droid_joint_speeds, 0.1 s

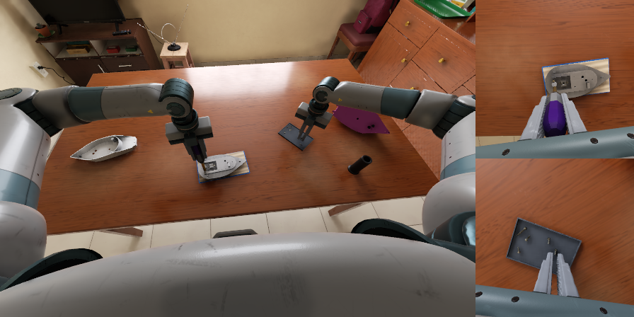R joints 70 54 -91 97 -104 75 84, 585 -357 30, -1 1 -100, -63 -78 0, 9. L joints 76 33 -88 125 -103 92 -80, 460 103 140, -1 0 -100, 13 -99 0, 29. Torso joints 728. Base. Camera 122 -8 676, 50 -5 -86, -9 -100 0

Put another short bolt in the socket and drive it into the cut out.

[0.00, 0.00, 0.00, 0.00, 0.00, 0.00, 0.00, 0.92, 0.00, 0.00, 0.00, 0.00, 0.00, 0.00, 0.00, 0.85, 0.000, 0.000, 0.000, 0.00]
